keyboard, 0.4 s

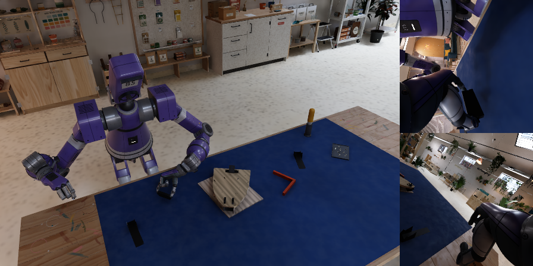R -572 843 836, 34 91 -25, 74 -42 -52, 29, tips 16 16 107, 16 77 108, 6 43 74, -10 40 66. L -236 1058 1076, -32 69 -65, 90 0 -44, 45, tips 15 -5 124, 15 -87 125, 6 -44 64, -10 -42 57. Base. Camera 1104, -3 54 84, 100 5 0

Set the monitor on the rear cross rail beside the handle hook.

L> d21 r35 s3 i8 q12 x15 ring -1 -1 -1
